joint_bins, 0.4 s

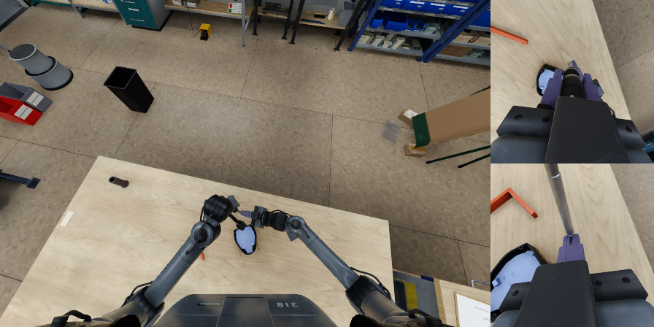R joints -8 23 -39 85 -33 -8 -6, 283 6 75, 22 77 -60, 97 -25 3, 2. L joints -13 12 -38 124 12 -97 65, 296 62 240, 13 -11 -99, 59 -79 16, 34. Torso joints 623. Base. Head 0 69. Camera 216 0 970, 36 0 -93, 0 -100 0

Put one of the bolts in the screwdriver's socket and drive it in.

128 128 128 128 128 128 128 0 113 117 145 131 112 139 71 0 128 128 128 128 128 128
